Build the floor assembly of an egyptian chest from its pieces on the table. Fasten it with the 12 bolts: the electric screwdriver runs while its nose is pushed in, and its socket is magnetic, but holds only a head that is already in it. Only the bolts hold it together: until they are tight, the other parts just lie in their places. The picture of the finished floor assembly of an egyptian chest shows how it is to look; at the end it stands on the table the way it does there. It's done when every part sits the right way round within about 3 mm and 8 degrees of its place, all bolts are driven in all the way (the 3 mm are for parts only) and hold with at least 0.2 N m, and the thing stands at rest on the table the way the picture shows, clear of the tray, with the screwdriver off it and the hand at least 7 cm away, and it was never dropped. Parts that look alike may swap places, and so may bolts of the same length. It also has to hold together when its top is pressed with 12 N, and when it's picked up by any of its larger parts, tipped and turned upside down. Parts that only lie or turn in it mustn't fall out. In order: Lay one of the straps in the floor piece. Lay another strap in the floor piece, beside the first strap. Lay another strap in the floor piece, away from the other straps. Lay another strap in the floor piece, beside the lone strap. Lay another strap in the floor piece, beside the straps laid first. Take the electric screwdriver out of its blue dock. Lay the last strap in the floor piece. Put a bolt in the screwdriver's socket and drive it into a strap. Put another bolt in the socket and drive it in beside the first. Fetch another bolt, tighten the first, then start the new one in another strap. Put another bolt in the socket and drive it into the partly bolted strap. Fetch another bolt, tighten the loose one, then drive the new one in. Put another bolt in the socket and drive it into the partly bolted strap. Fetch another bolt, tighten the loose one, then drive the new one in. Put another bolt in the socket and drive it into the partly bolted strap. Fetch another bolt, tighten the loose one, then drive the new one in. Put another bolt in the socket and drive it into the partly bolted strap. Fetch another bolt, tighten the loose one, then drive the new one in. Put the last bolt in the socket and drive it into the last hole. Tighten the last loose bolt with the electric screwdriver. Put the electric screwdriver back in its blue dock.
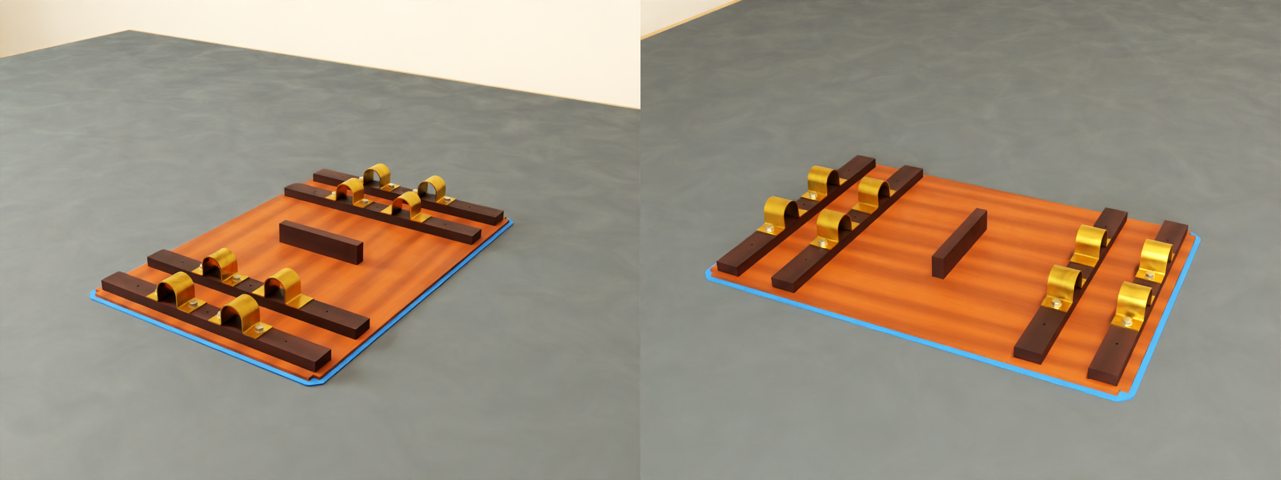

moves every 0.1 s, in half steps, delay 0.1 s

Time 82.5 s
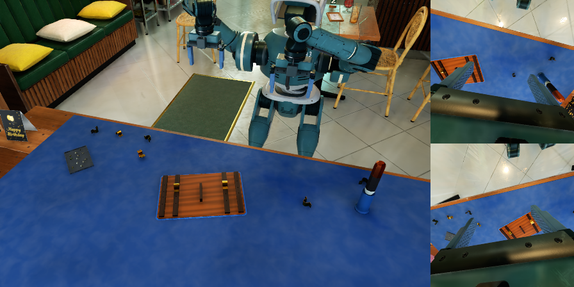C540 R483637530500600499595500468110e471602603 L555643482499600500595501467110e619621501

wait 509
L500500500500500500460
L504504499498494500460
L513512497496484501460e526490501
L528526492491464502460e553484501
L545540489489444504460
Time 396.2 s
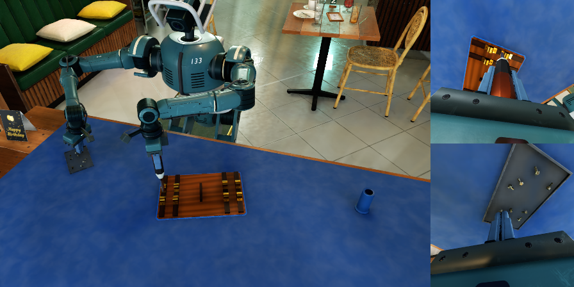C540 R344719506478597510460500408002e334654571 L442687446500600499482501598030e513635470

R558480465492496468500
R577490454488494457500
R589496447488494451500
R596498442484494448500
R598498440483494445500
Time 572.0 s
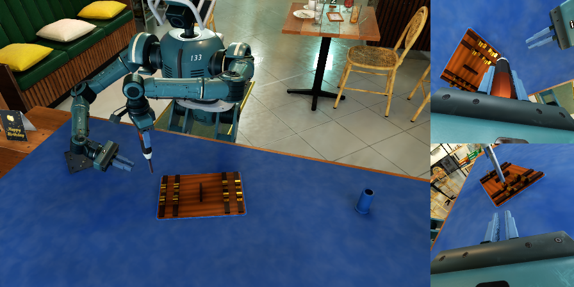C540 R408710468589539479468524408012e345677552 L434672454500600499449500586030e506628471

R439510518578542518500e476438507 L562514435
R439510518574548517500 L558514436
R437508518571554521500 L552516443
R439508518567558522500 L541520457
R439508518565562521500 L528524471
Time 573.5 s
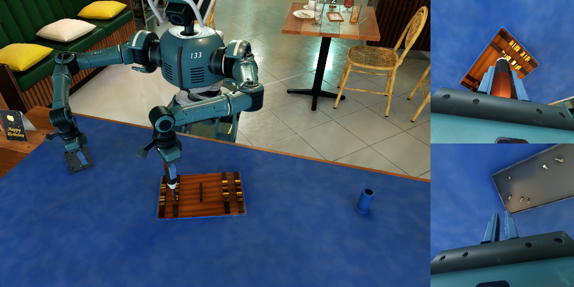C540 R358715483512599496472507596012e337644556 L454685432501600500449501586030e520635468

R467514512507544518500
R483520505504524511500
R493522503501510504500
R498516502
R498508500
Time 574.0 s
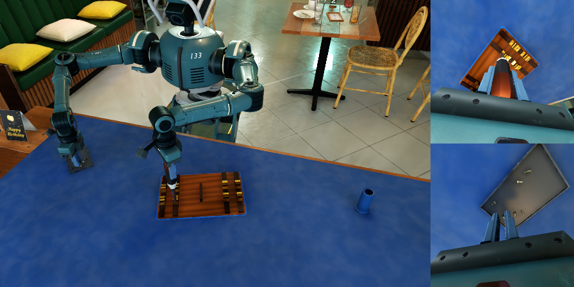C540 R350719484497600500507500600012e337645555 L454685432501600500449501586030e520635468

hold
hold
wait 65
L500500502
L500502502
L500504502
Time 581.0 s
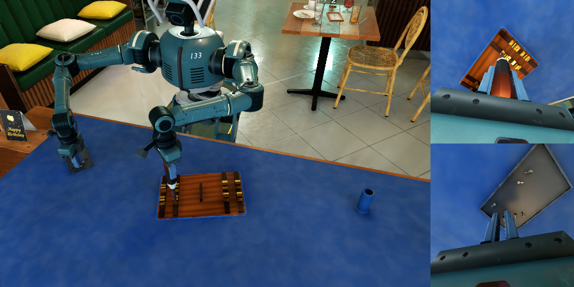C540 R350720484497600500507500600012e337645555 L454685432501600500449501586030e520635468

L500504500
L502502500
L502500500
L500502500
L500502500
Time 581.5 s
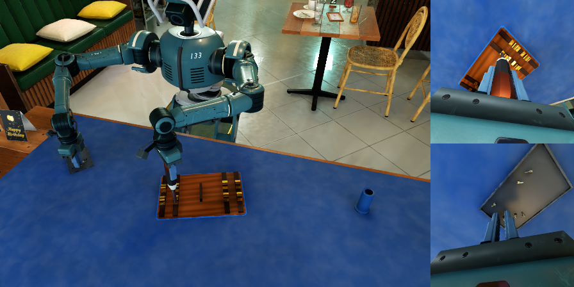C540 R350720484497600500507500600012e337645555 L454686432501600500449501586030e520636468

L500502502
hold
L500498500
hold
hold
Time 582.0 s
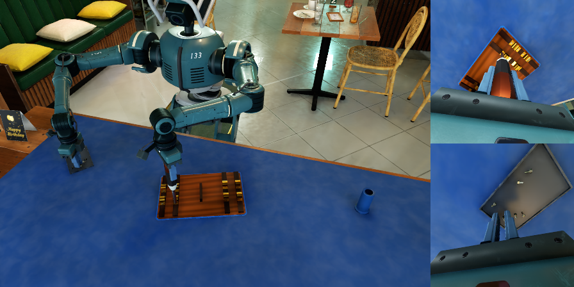C540 R350720484497600500507500600012e337645555 L454687432501600499449501586030e520636468

hold
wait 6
R500502500
R502506502
R502508502
R500508502
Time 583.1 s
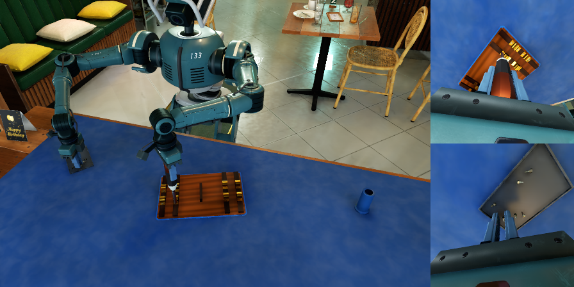C540 R350721484497600500507500600012e337646555 L454687432501600500449501586030e520636468

R500506500
R500506500
R500504500
R500502500
R500502500500500500495
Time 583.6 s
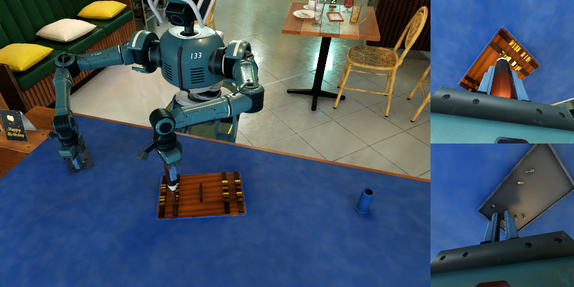C540 R350723484497600500507500600012e338646555 L454687432501600500449501586030e520636468

hold
hold
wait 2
R500500500500500500497
hold
hold
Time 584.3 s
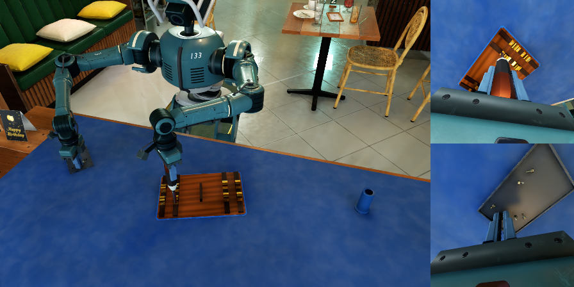C540 R350723484497600500507500600006e338646555 L454687432501600500449501586030e520636468

hold
R500500500500500500506
hold
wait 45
R500496500 L500502500
R498490502 L502506500
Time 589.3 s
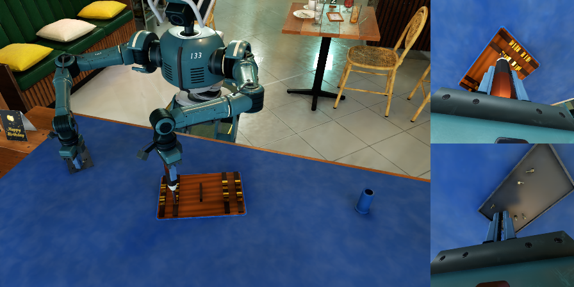C540 R350723484497600500507500600006e338646555 L454687432501600500449501586030e520636468

R493484505 L502508500
R486482507 L500510500
R477486512
R470492516 L500508500
R470502516
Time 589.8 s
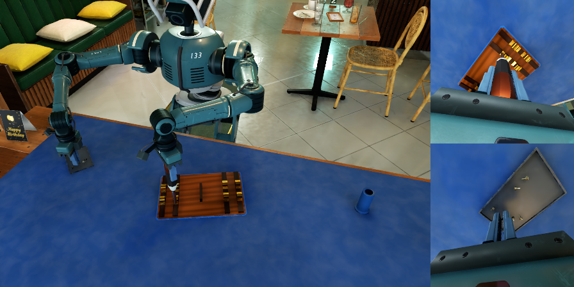C540 R347719486497600500507500600006e337645558 L454687432501600499449501586030e520636468

R477510512
R486516507 L500508500
R493516503
R498512502 L500508500
R500508500500500500514
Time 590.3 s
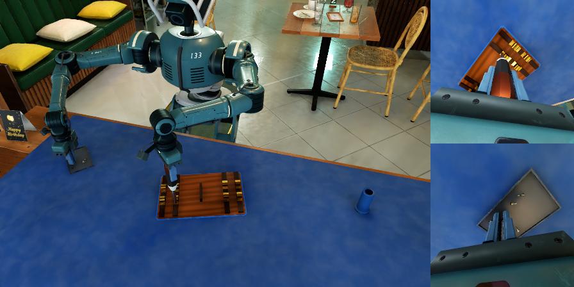C540 R342721489498600500507500600006e336646561 L454688432501600499449501586030e520637468

R500504500500500500506 L500510500
hold
hold
hold
hold
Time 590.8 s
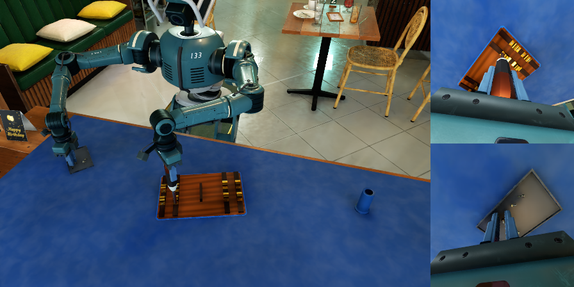C540 R342723489497600500507500600012e336646561 L454688432501600499449501586030e520637468

hold
R500500498
R500498498
R500494498 L500508500
R504492501500500498500
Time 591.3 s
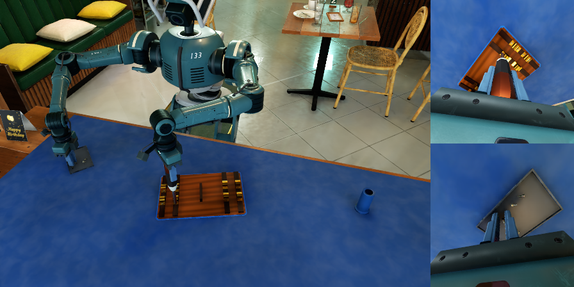C540 R342722489497600500507500600012e336646561 L454688432501600499449501586030e520637468

R508490500499500496500 L500508500
R515490499500498492500
R521494498500498488500 L500508500
R521500498500498488500
R516502499500498492500 L500508500
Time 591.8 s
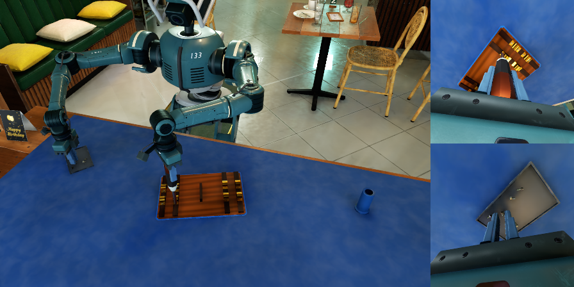C540 R345720489503600500506500600012e336646561 L454688432501600499449501586030e520637468

R510502500499500496500
L500508500
hold
L500510500
hold
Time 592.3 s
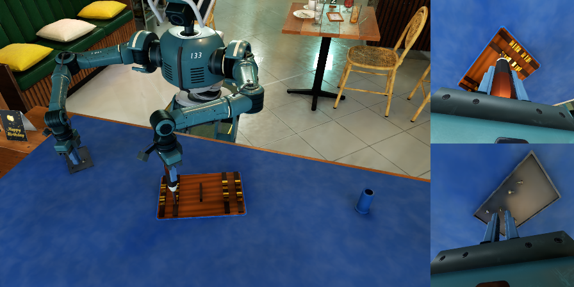C540 R347720489507600499506500600012e335646562 L454688432501600500449501586030e520637468

hold
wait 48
L500508500
R498504498500506498500 L502504500500494500500
R498508498500510498500 L502502500500490500500
R498508498500508500500 L502500500
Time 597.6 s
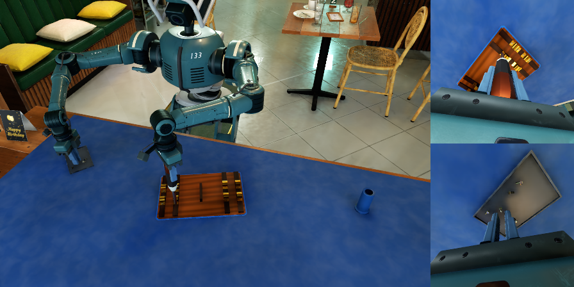C540 R347721489508600499509500600012e335647561 L454688432500600499447501585030e520637468

R500508498 L502498500
R500508500 L502494500
R500506500 L502490500
L510488500
R502502502 L516490501
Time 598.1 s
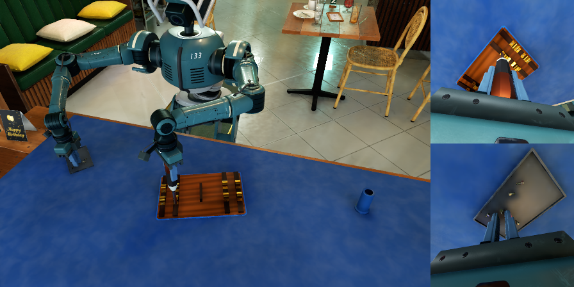C540 R347723488508600499511500599012e336647561 L455687432500600500445500584030e521637468

L510496502
hold
R500502500
R500502500500500500488
hold
hold
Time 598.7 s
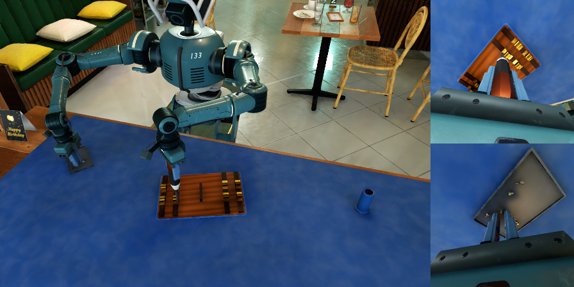C540 R347723489508600499511500599003e336647561 L457686433501600500445501584030e523636468

L500498500
hold
hold
hold
hold
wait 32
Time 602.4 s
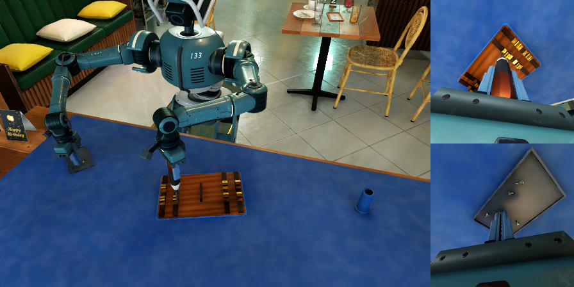C540 R347723489508600499511500599002e336647561 L457686433501600500445501584030e523636468

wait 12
R500496500 L500492500
R500490500 L500486500
R502480498500496498500 L499478504500506500500
R509472498499490496500 L496472507500512500500
R520472494494474491500 L492474517500528502500
R533476488489456483500 L490480529500544500500
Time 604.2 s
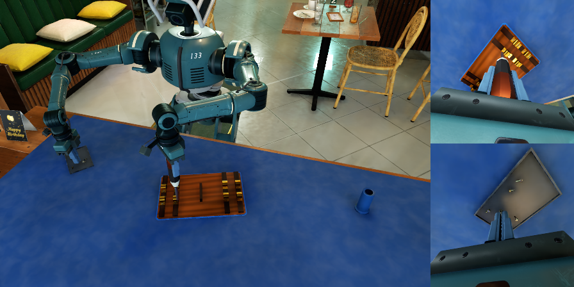C540 R348718488510599499505501600002e335646562 L456682434500600499452501587030e523634469

R546486483484438478500e501500496 L492494531500548500500
R557494479477426475500 L490508529500544500500
R562496476469420473500 L494518519500530500500
R562496476465418472500 L496520509502512500500
R564496476459420473500 L500518502
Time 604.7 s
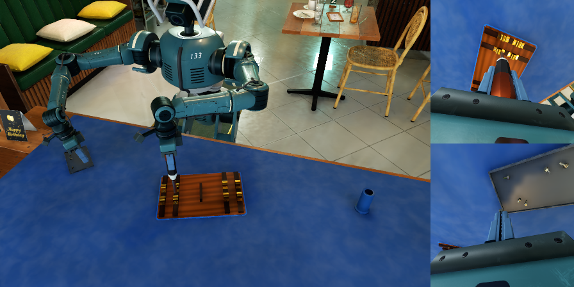C540 R361715484532595493452522585002e336648561 L454682440500600499485501599030e524635469

R566498477452422476500 L500512500500500500500
R564496478448426477500 L500504500
R564494478443428478500
R562496478439432479500
R560496476437436481500
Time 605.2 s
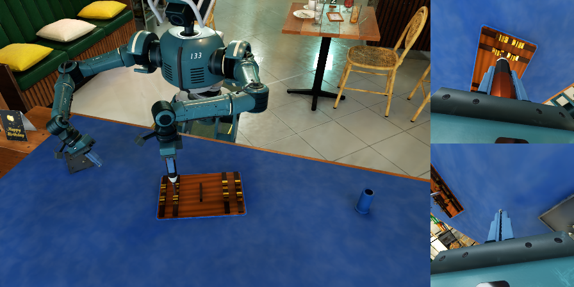C540 R378714478560579487422561515002e337656558 L454686440500600499486501599030e524636468

R562496476432440482500
R562494476426444483500
R560494478422448484500
R562494478422452484500e521544486
R560494478421460486500
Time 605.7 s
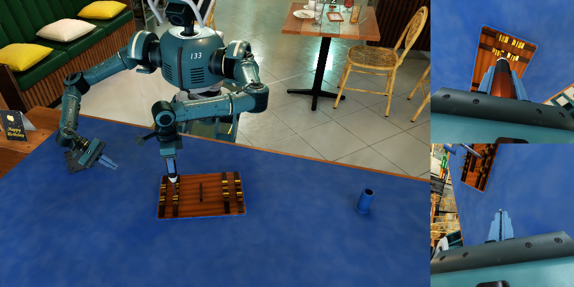C540 R394714472581556481447554434002e342669554 L454686440500600500486500599030e524636468

R560492478421464486500
R557492479433474488500
R557492483449482492500
R552490486466490495500
R545490489484496499500
